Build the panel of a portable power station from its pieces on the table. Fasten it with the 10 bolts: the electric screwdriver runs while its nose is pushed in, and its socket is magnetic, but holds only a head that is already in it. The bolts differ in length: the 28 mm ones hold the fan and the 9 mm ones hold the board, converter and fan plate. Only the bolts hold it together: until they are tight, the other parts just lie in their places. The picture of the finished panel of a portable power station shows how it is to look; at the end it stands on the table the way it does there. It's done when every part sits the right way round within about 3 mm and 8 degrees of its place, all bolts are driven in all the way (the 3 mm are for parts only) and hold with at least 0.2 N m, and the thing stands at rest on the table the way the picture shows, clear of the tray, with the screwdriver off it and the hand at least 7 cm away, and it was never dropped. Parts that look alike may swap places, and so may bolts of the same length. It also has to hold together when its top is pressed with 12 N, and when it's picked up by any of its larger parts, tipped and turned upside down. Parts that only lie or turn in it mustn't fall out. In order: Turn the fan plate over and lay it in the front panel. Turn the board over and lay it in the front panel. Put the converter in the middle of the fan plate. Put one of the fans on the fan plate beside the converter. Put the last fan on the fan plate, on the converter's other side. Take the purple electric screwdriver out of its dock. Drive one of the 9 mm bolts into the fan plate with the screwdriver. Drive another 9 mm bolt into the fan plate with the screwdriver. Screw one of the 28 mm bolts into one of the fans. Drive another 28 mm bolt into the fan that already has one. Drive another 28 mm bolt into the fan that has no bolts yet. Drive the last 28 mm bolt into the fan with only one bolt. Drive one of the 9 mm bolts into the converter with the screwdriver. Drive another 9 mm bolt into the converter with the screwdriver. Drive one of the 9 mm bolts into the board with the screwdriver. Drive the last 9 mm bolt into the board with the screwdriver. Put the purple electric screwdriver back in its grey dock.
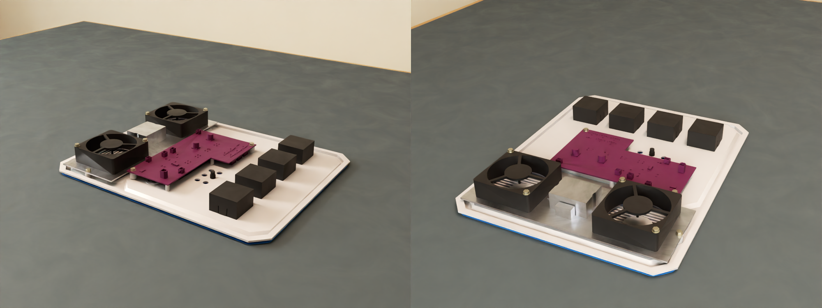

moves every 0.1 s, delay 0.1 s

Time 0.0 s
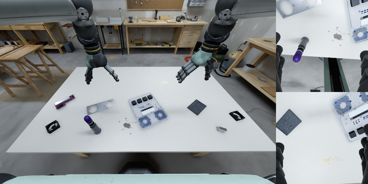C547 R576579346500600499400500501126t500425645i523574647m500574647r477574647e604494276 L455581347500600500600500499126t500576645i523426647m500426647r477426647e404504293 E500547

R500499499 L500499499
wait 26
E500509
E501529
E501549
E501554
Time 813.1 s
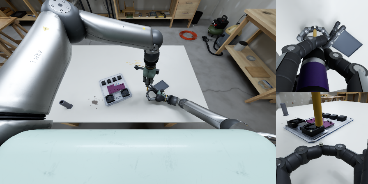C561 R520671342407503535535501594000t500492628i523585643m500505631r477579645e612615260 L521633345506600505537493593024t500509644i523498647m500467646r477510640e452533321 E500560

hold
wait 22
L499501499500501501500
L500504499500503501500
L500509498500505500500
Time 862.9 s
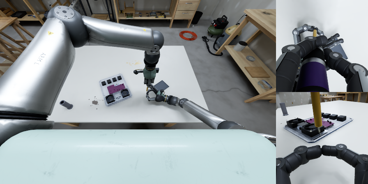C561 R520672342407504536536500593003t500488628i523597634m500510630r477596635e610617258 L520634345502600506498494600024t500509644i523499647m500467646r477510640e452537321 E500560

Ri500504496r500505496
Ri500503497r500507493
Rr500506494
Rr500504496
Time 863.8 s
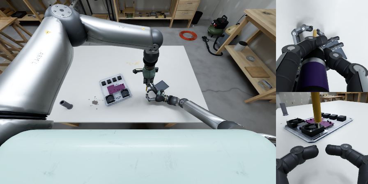C561 R520672342407505536536501593011t500485629i523602629m500514631r477598633e610617257 L517633346502600507498493600024t500509644i523499647m500467646r477510640e449536321 E500560

R512495495497500488500t500489501m500510500 L463499508
R518493492495499482500t500488501m500511500r500502498 L456503510
R520491491495497475500t500491501m500509500 L452506512500501500500
R519490492496494470500 L452508512
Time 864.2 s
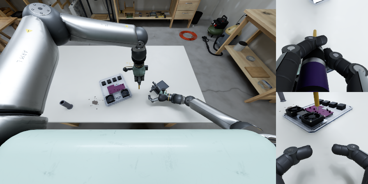C561 R527670339411531533534498594034t500473629i523602629m500525631r477596635e622607256 L499634351502600507499493600024t500509644i523499647m500467646r477510640e433536321 E500560

R519491493497490469500 L452508512e466501494
R519492493497488468500t500498500e513470529 L451508512
R519490492498486468500 L450507513500501500500
R519487492498484470500 L451506511
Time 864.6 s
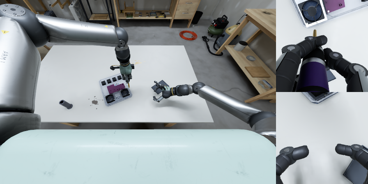C561 R536666336431570518515490598040t500470629i523603629m500528631r477596635e629592265 L478637357502600506500494600024t500509644i523499647m500467646r477510640e418536318 E500560

R522484493500480472500 L451506510
R524480494502477474500 L451506510
R526477494504474478500e492476531 L451507510500501500500e476502490
R527474494505470482500e497467528 L451508511
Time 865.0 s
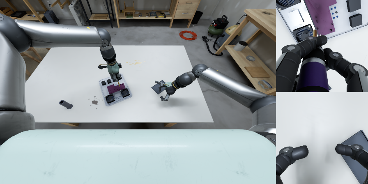C561 R548659333460591503478487597040t500470629i523603629m500528631r477596635e627583278 L457641362502600506501494600024t500509644i523499647m500467646r477510640e405537313 E500560

R529473494506469485500e502460521 L452506511
R530471494508467488500e505457513 L451506511
R529469495508466491500e507457506 L456505510
R528468495507466492500e506460503 L464506509
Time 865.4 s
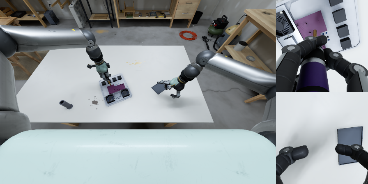C561 R562647331477597499433485572040t500470629i523603629m500528631r477596635e631565282 L436645368503600506501494600024t500509644i523499647m500467646r477510640e396539309 E500560

R529469495506467492500e506462500 L477506506500501500500
R531470496505466492500e505462497 L489507503
R532470496504466492500e504464495 L496505499e503503503
R531469496504467493500e503465493
